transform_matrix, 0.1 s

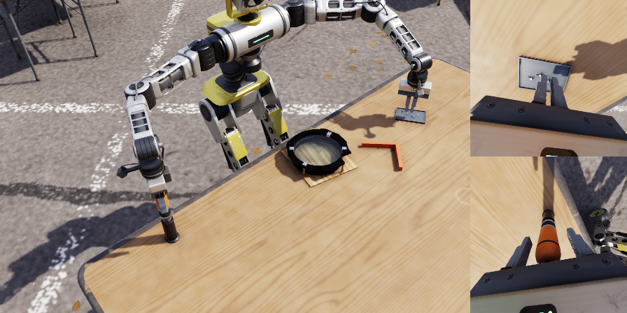R 387 -630 186, 0 0 -100, -95 33 0, 70. L 512 415 46, 0 -1 -100, -86 -51 1, 9. Base. Camera 1278 -940 1188, -61 40 -68, 61 79 -8
right matrix: -0.325 -0.946 0.001 0.387 -0.946 0.325 0.000 -0.630 0.000 -0.001 -1.000 0.186; gripper: 0.070
left matrix: 0.510 -0.860 -0.004 0.512 -0.860 -0.510 -0.011 0.415 0.007 0.009 -1.000 0.046; gripper: 0.009
base: 0.000 0.000 0.000

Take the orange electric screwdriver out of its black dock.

right matrix: -0.324 -0.946 0.002 0.388 -0.946 0.324 0.000 -0.629 0.000 -0.002 -1.000 0.185
left matrix: 0.510 -0.860 -0.004 0.512 -0.860 -0.510 -0.011 0.415 0.007 0.009 -1.000 0.045; gripper: 0.010
